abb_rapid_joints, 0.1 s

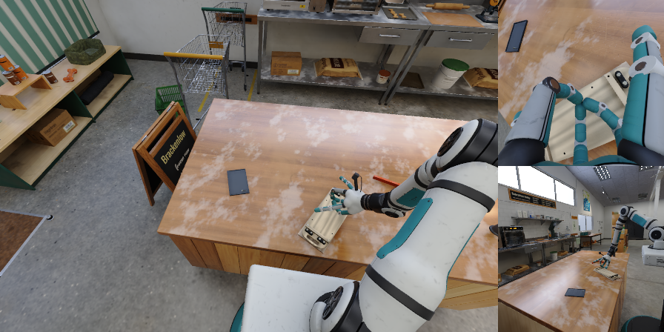R joints 32 49 115 78 45 20, 540 -90 70, 41 56 -72, -38 -61 -70, 4, tips 0 -9 131, 103 -33 137, 7 8 132, -7 9 132, -104 -34 136. Torso joints 720. Base. Camera 17 197 900, 61 9 -78, 15 -99 0
MoveAbsJ [31.6,49.0,115.0,78.0,45.2,19.7], vmax, fine, tool0;
g_MoveTo 4.5;
Set_thumb [0.0,-9.2,131.3];
Set_index [103.2,-33.4,136.9];
Set_middle [6.7,7.8,132.0];
Set_ring [-7.2,8.5,132.0];
Set_little [-103.9,-33.8,136.5];
Set_torso [720.0];
Set_base [0.0,0.0,0.0];

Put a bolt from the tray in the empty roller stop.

MoveAbsJ [39.4,53.3,109.7,73.2,53.6,20.5], vmax, fine, tool0;
g_MoveTo 3.2;
Set_thumb [0.0,-8.9,131.2];
Set_index [104.0,-34.0,136.5];
Set_middle [5.6,7.7,131.8];
Set_ring [-5.4,8.2,130.9];
Set_little [-103.4,-33.8,137.0];
Set_base [0.0,0.1,0.0];
